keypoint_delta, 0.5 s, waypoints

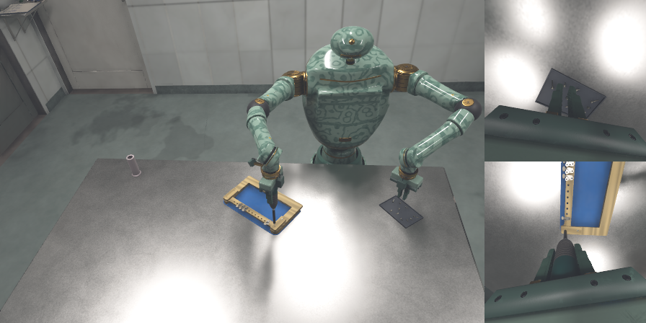R -1 1075 993, -1 100 1, 45 0 89, 35. L 534 1234 1095, 1 100 0, 70 -1 -71, 11. Base. Camera 1282, -7 66 74, 99 11 0

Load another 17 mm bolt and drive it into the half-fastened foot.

R500503500505500508496500491 L501500500498500500498500501 B500501500
